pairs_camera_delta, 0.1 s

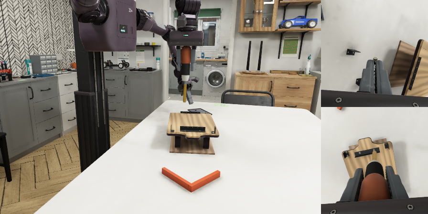R 88 -139 809, -1 97 24, -98 -6 21, 34. L 171 -30 1308, 24 88 -42, 14 -45 -88, 2. Base. Camera 395, 1 -97 -25

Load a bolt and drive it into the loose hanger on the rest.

R: position x=+0 y=-1 z=+0 rotation rx=+0.1 ry=+0.0 rz=+0.0 grip=-34 | L: position x=-5 y=+1 z=-15 rotation rx=-1.2 ry=+7.5 rz=-5.2 grip=-2 | base forward=+0 left=+0 turn_left=+0.0
